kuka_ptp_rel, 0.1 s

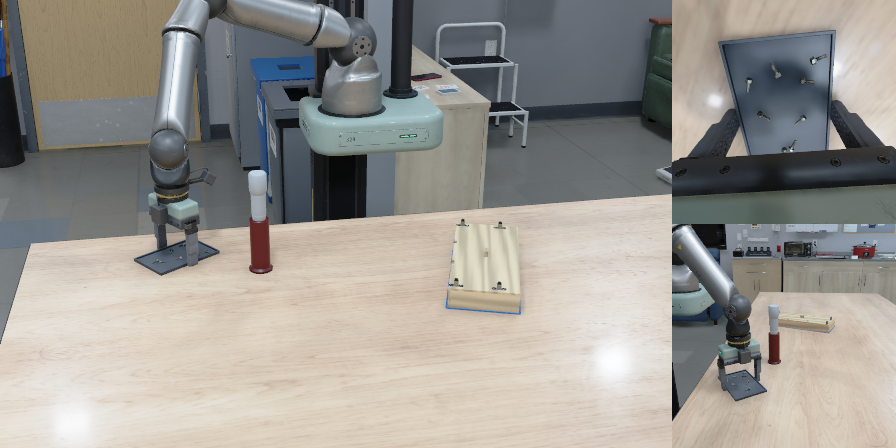R joints 76 65 34 92 -52 41 -140, 378 -439 13, 0 0 -100, 82 57 0, 96. Torso joints 572. Base. Camera 2040 -420 771, -90 17 -39, 19 98 0

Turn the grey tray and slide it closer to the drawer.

PTP_REL {A1 0.80, A2 -0.07, A3 0.84, A4 0.92, A5 -1.43, A6 0.17, A7 -1.98}
GRIP(85.6)
SET_torso({t1 -1.0})
